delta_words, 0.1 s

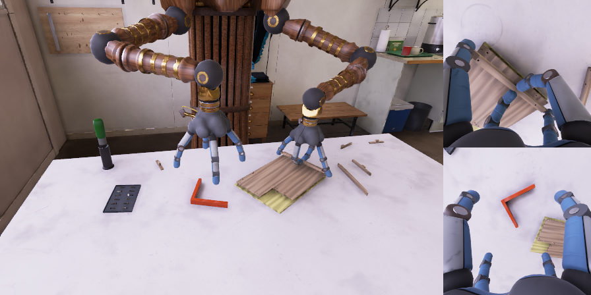R -32 462 755, 0 100 0, 98 0 19, 195, tips 0 -110 179, 109 0 179, 0 109 179, -109 0 179. L 351 596 965, 0 100 0, 73 0 69, 7, tips 0 12 161, 117 0 176, 0 -14 161, -123 0 175. Base. Camera 629, 1 48 88, 100 -1 0

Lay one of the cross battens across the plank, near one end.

R right 0i500500500m500500500r500500500 L right 6 down 8 away 6 tipnear 1 close 7t500492495i498500501m501513491r494500496 B500500500
